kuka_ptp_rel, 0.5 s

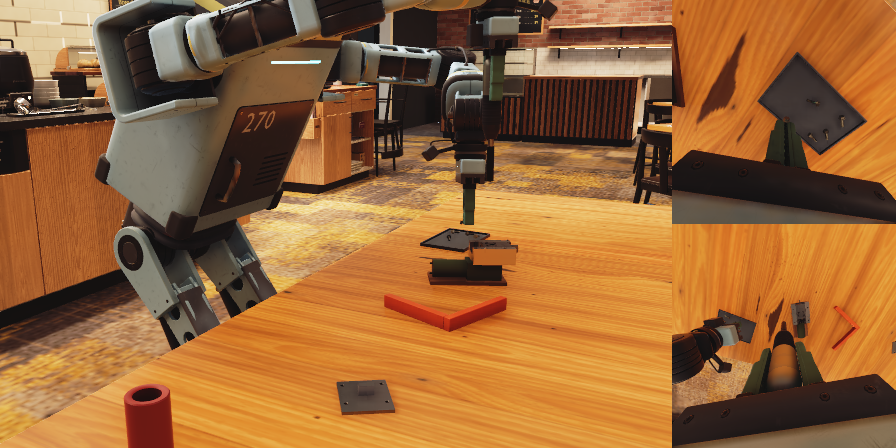R joints 131 -1 -83 66 99 -102 37, 526 50 316, 1 0 -100, 51 -86 1, 32. L joints 113 50 -106 117 -102 67 -87, 447 198 56, 6 -13 -99, -40 90 -14, 3. Torso joints 403. Base. Camera 851 -1086 369, -47 85 -24, 87 49 -1

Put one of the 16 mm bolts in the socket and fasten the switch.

R: PTP_REL {A1 -0.50, A2 0.08, A3 -0.19, A4 0.15, A5 -0.13, A6 0.28, A7 0.00}
R: GRIP(0.0)
L: PTP_REL {A1 -10.20, A2 5.15, A3 8.08, A4 1.37, A5 -6.28, A6 -24.27, A7 31.83}
L: GRIP(0.0)
SET_torso({t1 2.8})
